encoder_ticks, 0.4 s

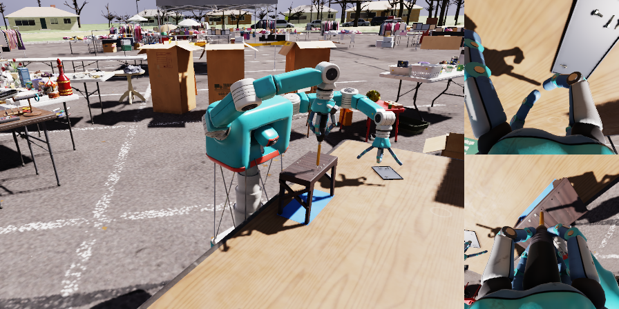R joints 123 45 -85 75 -58 100 47, 482 -121 343, -2 0 -100, -98 -17 2, 28, tips 0 -21 122, 20 0 123, 0 21 122, -20 0 122. L joints 80 71 -76 88 -80 73 136, 540 344 83, 9 -15 -98, -21 96 -16, 11, tips 0 12 111, 96 0 108, 0 -12 111, -92 0 112. Torso joints 336. Base. Camera 1070 -1144 722, -67 64 -38, 70 71 -2
3450,2563,1085,2897,1390,3191,2581,28,0,-21,122,20,0,123,0,21,122,-20,0,122,2953,2852,1183,3049,1134,2881,3592,11,0,12,111,96,0,108,0,-12,111,-92,0,112,336,0,0,2048

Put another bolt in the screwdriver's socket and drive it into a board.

3451,2563,1085,2896,1391,3192,2580,13,1,2,109,-13,0,101,3,-12,100,11,0,102,2932,2804,1157,2938,1113,2860,3798,11,0,12,111,96,0,109,0,-12,111,-96,0,108,336,0,0,2048
